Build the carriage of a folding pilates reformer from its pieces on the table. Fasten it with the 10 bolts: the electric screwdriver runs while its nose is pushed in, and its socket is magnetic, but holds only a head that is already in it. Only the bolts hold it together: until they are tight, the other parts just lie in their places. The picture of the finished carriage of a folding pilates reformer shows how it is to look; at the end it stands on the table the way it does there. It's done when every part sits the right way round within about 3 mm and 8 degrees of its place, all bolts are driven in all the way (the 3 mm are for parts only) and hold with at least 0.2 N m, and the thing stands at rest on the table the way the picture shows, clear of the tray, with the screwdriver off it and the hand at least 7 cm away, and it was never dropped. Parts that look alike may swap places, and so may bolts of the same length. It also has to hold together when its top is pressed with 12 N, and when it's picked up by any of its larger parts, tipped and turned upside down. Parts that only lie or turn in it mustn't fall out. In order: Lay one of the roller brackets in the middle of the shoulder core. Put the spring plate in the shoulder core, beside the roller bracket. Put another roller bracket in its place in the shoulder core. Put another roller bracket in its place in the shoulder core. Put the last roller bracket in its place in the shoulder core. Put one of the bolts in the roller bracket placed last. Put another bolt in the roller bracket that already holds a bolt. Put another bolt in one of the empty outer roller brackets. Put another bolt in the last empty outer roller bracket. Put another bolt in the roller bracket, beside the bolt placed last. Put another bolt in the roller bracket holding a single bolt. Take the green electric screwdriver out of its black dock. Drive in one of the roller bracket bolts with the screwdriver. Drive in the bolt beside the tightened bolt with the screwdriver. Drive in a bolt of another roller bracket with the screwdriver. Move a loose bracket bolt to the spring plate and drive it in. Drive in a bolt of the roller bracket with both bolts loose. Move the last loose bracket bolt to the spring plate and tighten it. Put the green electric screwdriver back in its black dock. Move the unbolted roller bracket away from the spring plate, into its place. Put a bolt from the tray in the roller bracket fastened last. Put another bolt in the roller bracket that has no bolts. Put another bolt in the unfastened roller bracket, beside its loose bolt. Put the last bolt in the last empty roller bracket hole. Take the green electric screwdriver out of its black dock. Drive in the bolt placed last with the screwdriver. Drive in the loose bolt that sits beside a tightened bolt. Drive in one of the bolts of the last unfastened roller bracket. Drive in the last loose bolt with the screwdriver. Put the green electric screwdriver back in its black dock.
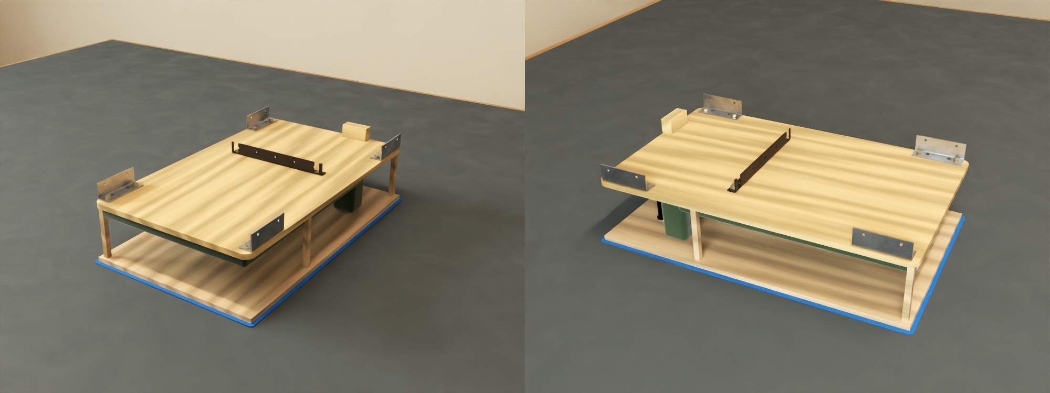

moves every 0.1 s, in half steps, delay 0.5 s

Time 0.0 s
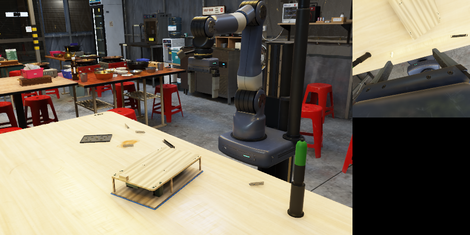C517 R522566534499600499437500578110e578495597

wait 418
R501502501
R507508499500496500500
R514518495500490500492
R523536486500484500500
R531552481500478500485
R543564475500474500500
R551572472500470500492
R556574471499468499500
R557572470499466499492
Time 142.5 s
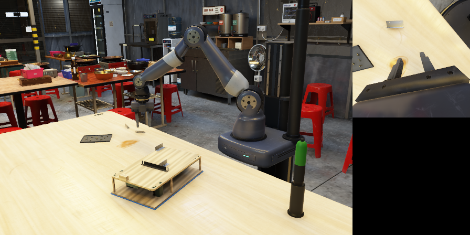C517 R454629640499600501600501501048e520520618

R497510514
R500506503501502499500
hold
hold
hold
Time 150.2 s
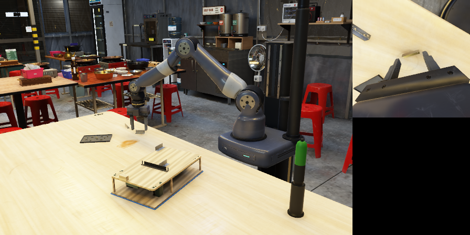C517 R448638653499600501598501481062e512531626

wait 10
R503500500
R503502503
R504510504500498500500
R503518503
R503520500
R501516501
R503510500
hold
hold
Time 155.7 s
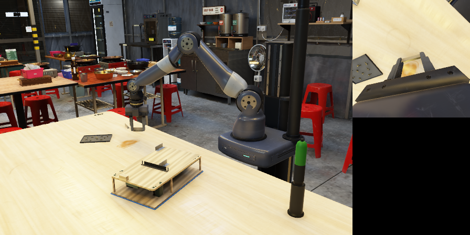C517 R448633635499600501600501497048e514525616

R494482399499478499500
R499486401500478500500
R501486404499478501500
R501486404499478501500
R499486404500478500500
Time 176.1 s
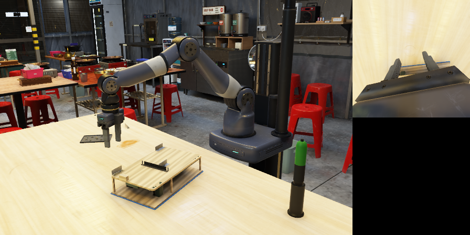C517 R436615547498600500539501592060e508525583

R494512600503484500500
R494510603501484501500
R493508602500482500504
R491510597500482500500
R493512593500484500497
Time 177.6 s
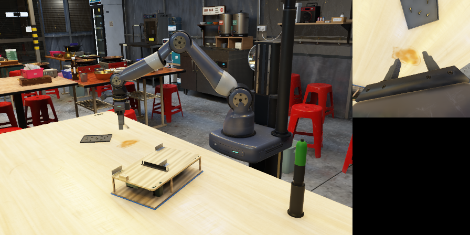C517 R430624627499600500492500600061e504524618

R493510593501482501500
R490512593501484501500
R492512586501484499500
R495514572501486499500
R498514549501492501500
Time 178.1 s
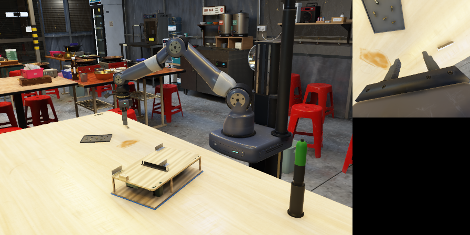C517 R429628656499600500475500597061e501530632

R501512530501496501500
R501510513
R501506501
R501504499
hold
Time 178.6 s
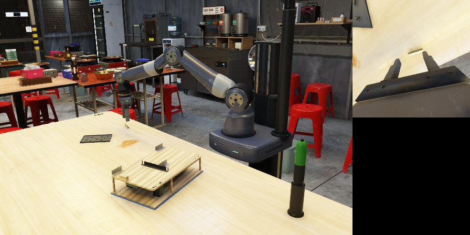C517 R427632681500600500460500592061e498543646

R501500499
hold
hold
hold
hold
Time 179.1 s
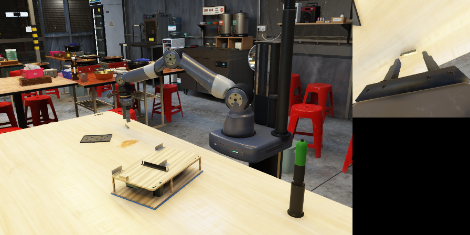C517 R427634684499600500459499591061e497545647

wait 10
R501500499
R503506494
R503512492
R502518493
R502524493
R503526492
R502520493
R501512499
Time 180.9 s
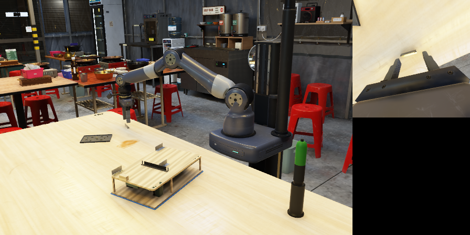C517 R427635683499600500459499591061e497545647

R503506500
R503502500
hold
R501498499500500500460
R501498499500500500460
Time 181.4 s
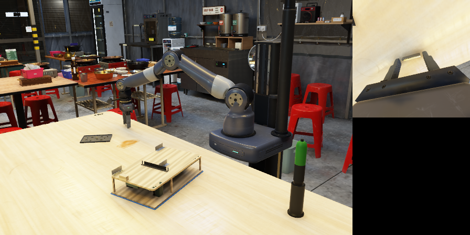C517 R427641681499600500459499591061e496547647

R501498499500500500460
R501498499500500500490
R501498499500500500490
R501498499500500500490
hold
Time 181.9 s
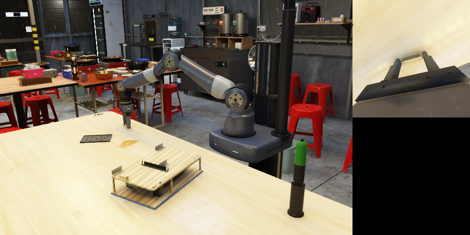C517 R428642681499600500459499591051e496547647

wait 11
R500496500
R500494500
R501490499
R501482499
R506478492500496500500
R513476479500492500500
R523476464500486500500
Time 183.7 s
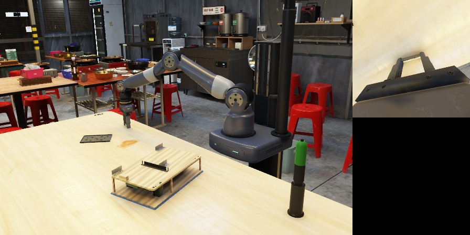C517 R427642681500600500459500591048e496547647

R536478445500478500500
R548482429500472500500
R555484419500466500500
R559484412500464500500
R558486410499464499500
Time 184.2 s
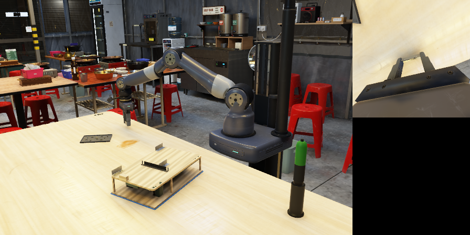C517 R429638679500600500456500590048e497543646

R555486410499464499500
R554486412499464499500
R551486412500464500500
R551488414500464500500
R551490417499464499500
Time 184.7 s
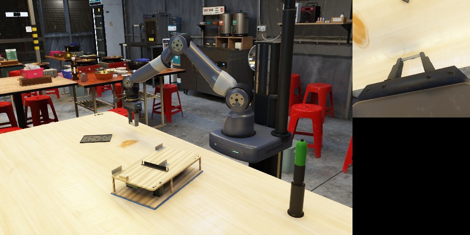C517 R441633660499600501433499574048e506526635

R554488417497464500500
R554486417497464500500
R551488414499466499500
R548490412500466500500
R548488412500464500500
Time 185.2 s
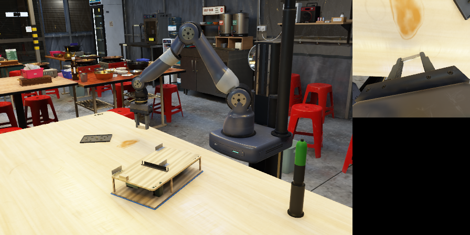C517 R457630633499600501410499544048e518512620

R551486409499464499500
R554484409499464499500
R557484409499464499500
R555486413499464499500
R554488415497464500500
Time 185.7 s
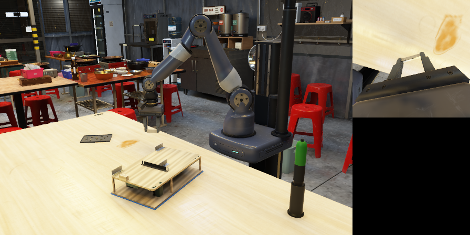C517 R469627612499600500401499515048e527506611

R556490415497464500500
R556488417499464499500
R554486417499464499500
R552484416499464499500
R552484410499464499500
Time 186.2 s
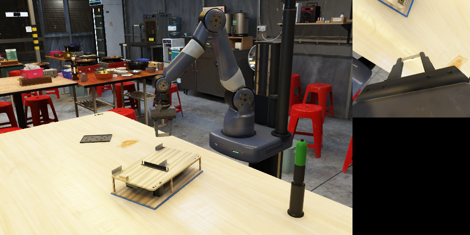C517 R484623587500600500402500480048e538502602

R551484409499464499500
R551486412497464500500
R551490414499466499500
R546492419499468499500
R539496431499474499500
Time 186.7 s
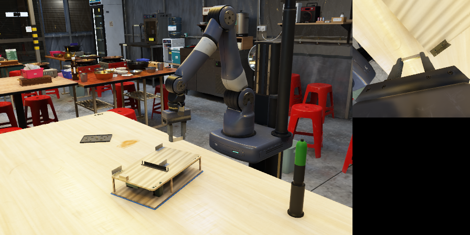C517 R501620561500600500417500444048e548500594

R528500451499482499500
R516506471499488499500
R507508487
R500504497499498501500
R500502500
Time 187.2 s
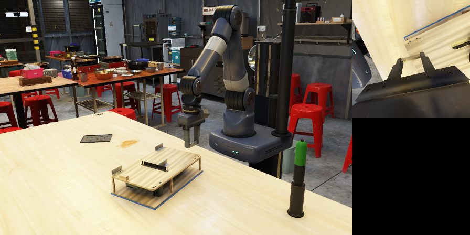C517 R514617538500600500439500421048e552501586

hold
hold
hold
hold
hold
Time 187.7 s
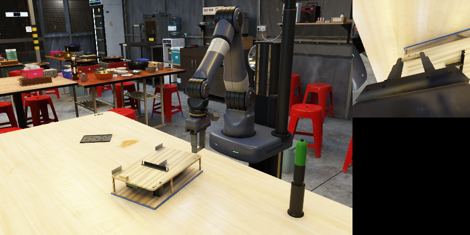C517 R518618532500600499445499416048e551501583

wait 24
R499502501
R497508503500502500500
R496514504
R491520506497502500500
R490520507
R494516506
R500512503
R501510501
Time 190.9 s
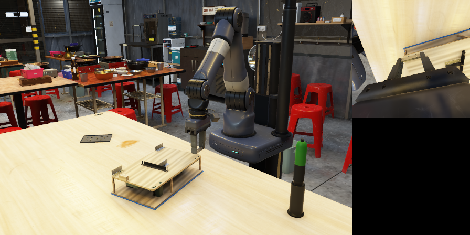C517 R517620532500600499445499417048e551502582

R500506500
R499504501
R500504503
hold
hold
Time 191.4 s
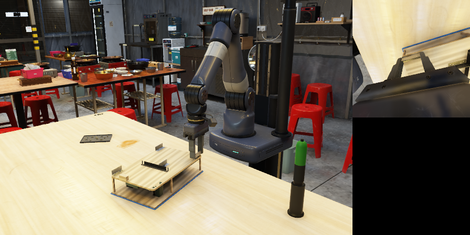C517 R516624533500600498444498417048e548503580

hold
hold
hold
hold
hold
R500502503
hold
R499500501
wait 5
R500500500500500500514
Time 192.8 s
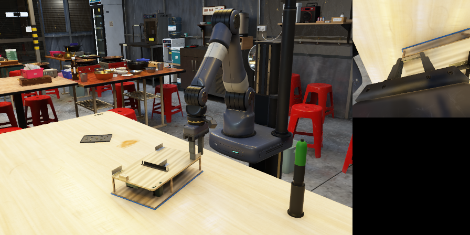C517 R516625533500600498444498417048e548504580

R500500500500500500506
hold
hold
R500498503500500500506
hold
hold
R499498501
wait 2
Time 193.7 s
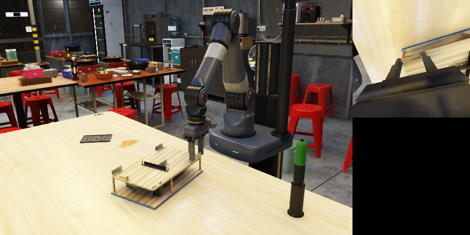C517 R516625532500600498444498417054e548504579

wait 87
R500494503
R500488503
R500478503
R496472504
R486470514504502501500
R476472527507504504497
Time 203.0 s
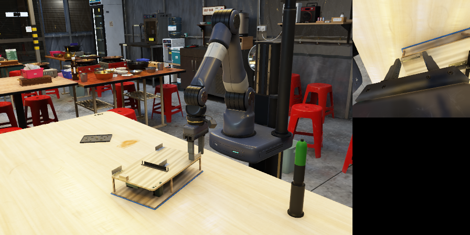C517 R516625533500600498444499417060e548503580

R461482546511508506507
R447492563515508507500
R434496573518510510500
R424496577520510512496
R422498578522510512500
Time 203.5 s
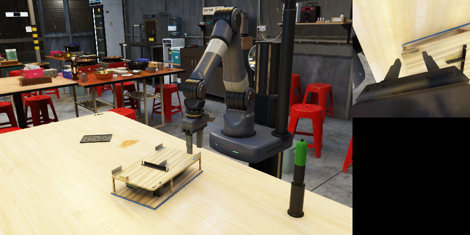C517 R513618536499600501443500418057e550501584

R424500577521510513496
R424500577521510513500
R424498577522510514500
R424496577521510516500
R424494577520510514495
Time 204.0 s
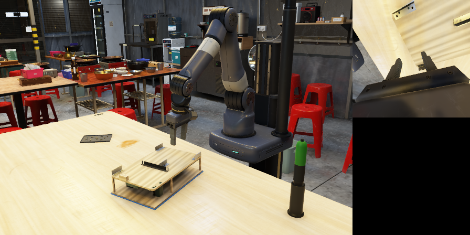C517 R497616553492598516436507423053e547502587

R427498580520510514500
R425500581521510516500
R424498579520510517500
R420494578520508517496
R423494572520508517500
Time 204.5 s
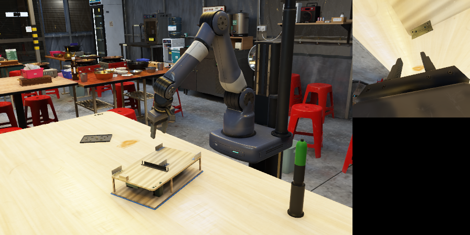C517 R476616574483592535428513432046e538504588

R425496570520508517500
R424498574520508517500
R424500579520508517495
R425498581518506519500
R427494580518506519500
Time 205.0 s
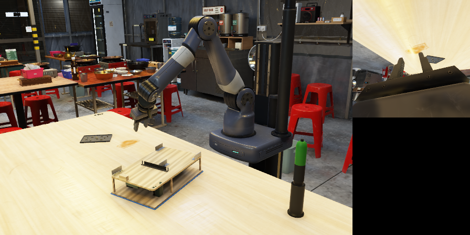C517 R455615595475581553420513442042e526509589

R428494575518506519500
R425496575518506519496
R425496575518506519500
R430498571518504519500
R438510560517502517500
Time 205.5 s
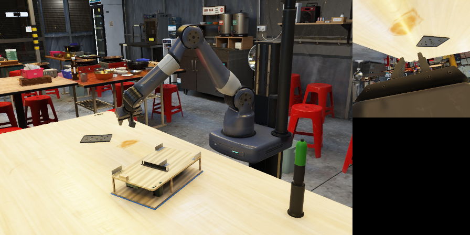C517 R434614616468566568414510450037e513517593

R450522549511502514500
R468540533507502510500
R484556521506500506503
R493566510
R497564500501498501495
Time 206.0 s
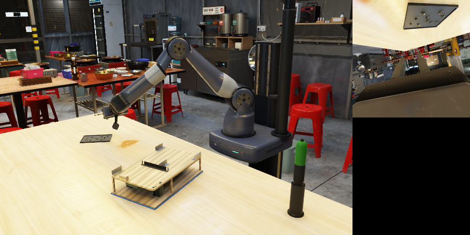C517 R414614636463548580410503456033e500529599

R500554497
R501540499
R504526501
R504514501
R503506503
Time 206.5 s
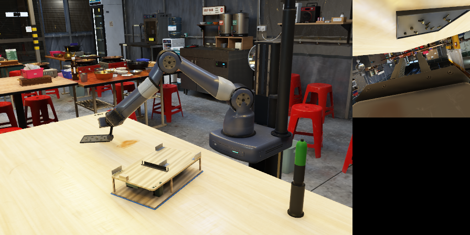C517 R408629643461541582410500457035e489545601

hold
hold
hold
hold
hold
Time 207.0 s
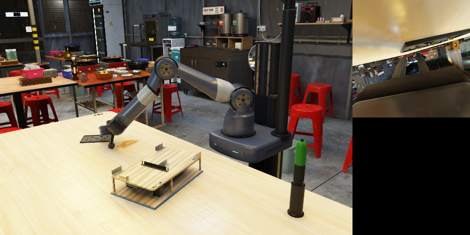C517 R408636643461541582410500457031e487549601

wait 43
R503500500500502500495
R503500497
R503502494500502500489
R504504493
R503506494500502500495
R501506496499504501500
R500508497
R499508501
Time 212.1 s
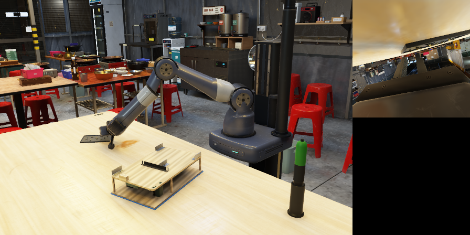C517 R408637643462541583409500458026e487550601

R499508504
R497508506
R497506506
R503498500
hold
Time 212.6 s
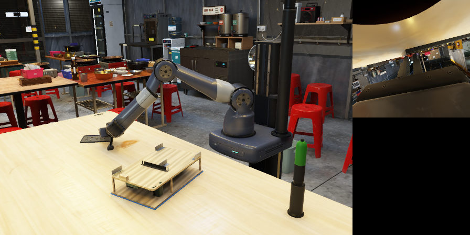C517 R408639641463541583408499460012e486552600

hold
hold
hold
hold
hold
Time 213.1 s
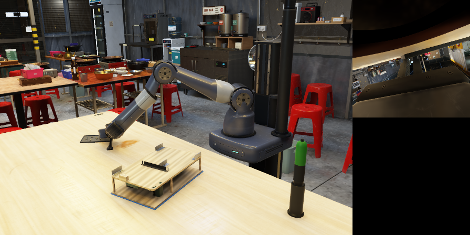C517 R408640642463541583408500460012e485554600

hold
hold
hold
R501500501
hold
hold
hold
R501500501
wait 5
R503502500
hold
R503504500
hold
hold
R501504501499500499500
hold
hold
hold
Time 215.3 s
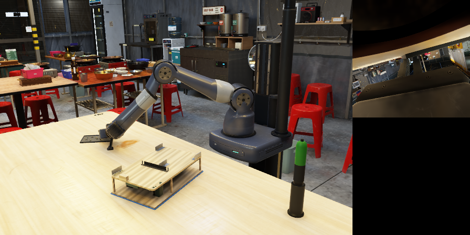C517 R408640642463541584408499460012e485554600

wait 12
R501502501
hold
hold
hold
hold
hold
hold
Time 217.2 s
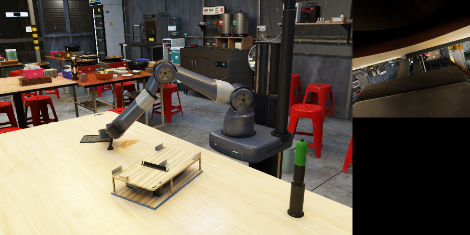C517 R408640642463541584408500460012e485554600

hold
hold
R501502501500500500488
hold
hold
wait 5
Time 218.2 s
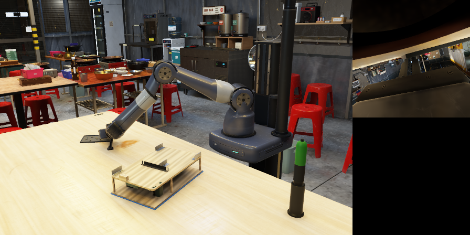C517 R408640642463541584408500460006e485554600

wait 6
R500500500
R500496500
R501490499
R501480499
R509476492497500497500
R521474482494500494500
R537476467490498490500
R553480451486496486500
R567482440483496483500
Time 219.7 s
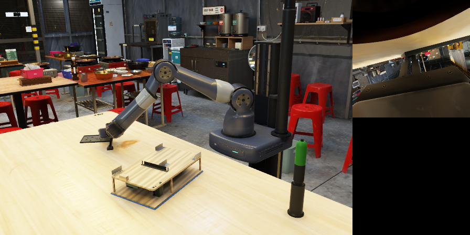C517 R408638642463541583408500460006e486552600

R576484435481496480500
R577488430479496478500
R576490429479496478500
R580488428479494478500
R582488426479494478500
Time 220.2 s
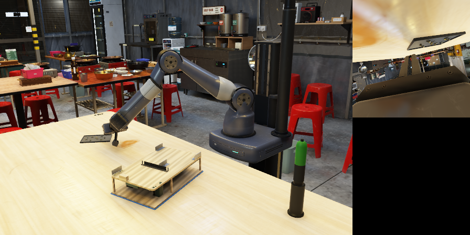C517 R417633633465551579410504457006e491542597

R580488428479494478500
R582486429478492480500
R580484430478492480500
R580486428478492480500
R580486425478492480500
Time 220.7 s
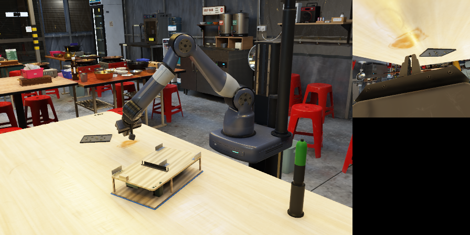C517 R440629611474572564414514450006e508523590

R580486425476492481500
R576484426478492483500
R576482426478490483500
R576482426476490481500
R578482425475490483500
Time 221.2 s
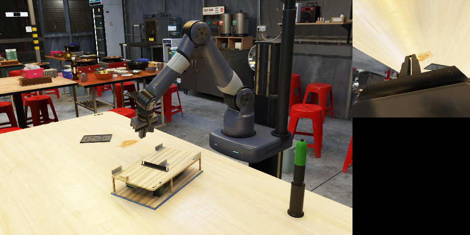C517 R460626593483586548421517441006e520514589

R576484423475490483500
R575484422476490484500
R578484425475490485500
R580480428475490485500
R579480429475490485500
